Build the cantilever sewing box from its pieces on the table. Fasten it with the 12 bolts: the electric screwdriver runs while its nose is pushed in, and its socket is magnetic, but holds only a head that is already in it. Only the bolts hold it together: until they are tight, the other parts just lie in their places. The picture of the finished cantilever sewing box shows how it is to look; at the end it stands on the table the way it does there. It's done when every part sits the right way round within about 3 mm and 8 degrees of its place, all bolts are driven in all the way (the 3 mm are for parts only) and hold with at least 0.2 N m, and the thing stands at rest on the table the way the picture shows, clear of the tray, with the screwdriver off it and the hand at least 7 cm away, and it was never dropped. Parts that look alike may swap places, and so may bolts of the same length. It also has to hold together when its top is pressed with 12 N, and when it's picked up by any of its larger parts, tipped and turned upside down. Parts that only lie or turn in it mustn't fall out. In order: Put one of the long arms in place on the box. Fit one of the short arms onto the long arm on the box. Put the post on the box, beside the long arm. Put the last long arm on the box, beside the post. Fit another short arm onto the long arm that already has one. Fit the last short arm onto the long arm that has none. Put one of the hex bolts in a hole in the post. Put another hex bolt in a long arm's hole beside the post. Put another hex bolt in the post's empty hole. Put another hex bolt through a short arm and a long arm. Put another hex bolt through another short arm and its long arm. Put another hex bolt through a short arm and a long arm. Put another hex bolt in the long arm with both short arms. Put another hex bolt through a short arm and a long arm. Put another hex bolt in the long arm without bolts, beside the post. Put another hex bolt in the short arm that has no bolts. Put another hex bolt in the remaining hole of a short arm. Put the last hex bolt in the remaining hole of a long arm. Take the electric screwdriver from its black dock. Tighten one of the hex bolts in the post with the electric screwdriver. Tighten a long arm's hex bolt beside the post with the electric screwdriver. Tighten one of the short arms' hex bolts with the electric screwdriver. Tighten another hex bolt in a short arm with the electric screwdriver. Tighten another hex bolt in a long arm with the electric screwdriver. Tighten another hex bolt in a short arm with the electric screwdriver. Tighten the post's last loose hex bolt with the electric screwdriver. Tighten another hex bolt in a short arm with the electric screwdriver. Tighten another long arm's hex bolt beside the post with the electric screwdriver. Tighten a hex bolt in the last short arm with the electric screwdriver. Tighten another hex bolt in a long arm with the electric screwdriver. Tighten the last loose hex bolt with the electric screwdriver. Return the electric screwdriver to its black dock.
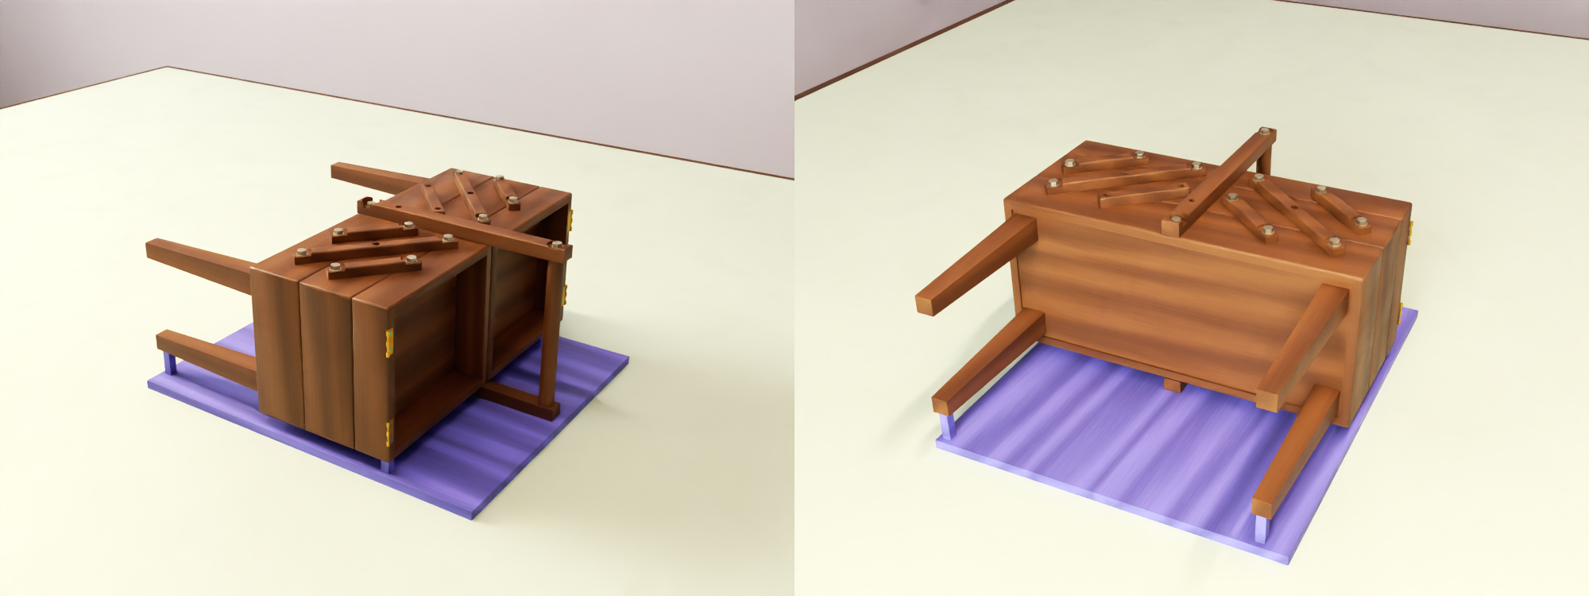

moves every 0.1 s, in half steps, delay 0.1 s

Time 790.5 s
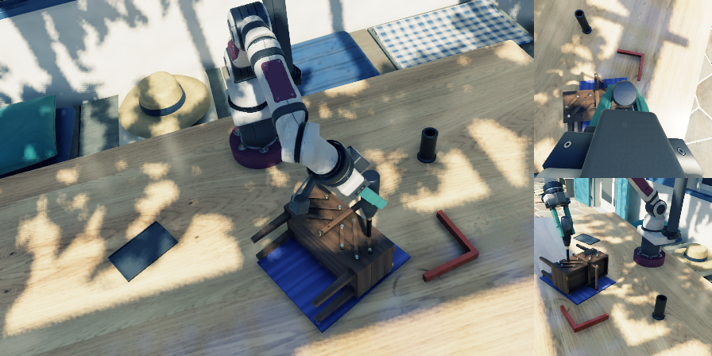C548 R528676385547585525546501411032

R498506482
R499510490
hold
R500502498
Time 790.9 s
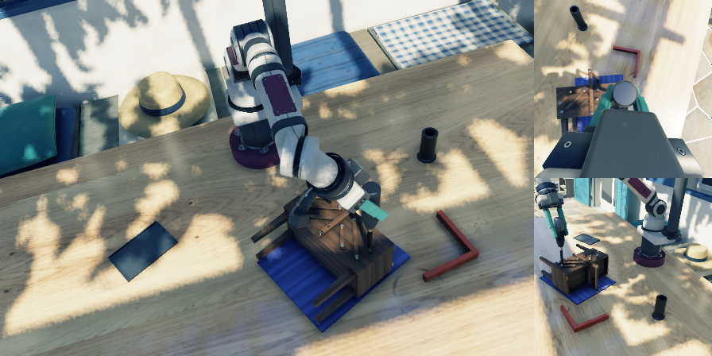C548 R527677381547585525546501411032

hold
hold
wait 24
R500502500
R502504502
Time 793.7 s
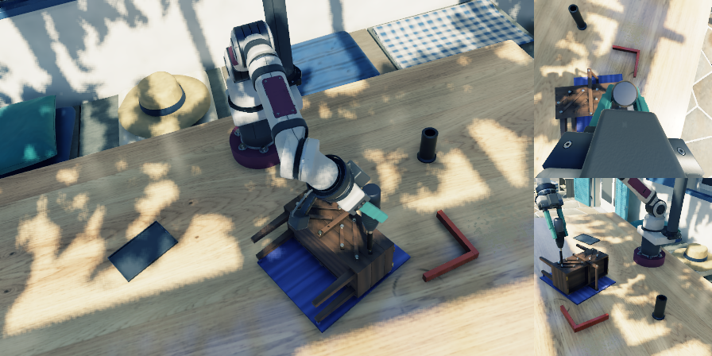C548 R527678381547585525546500411032

R500506502
R500506500
R498510498
R500514498
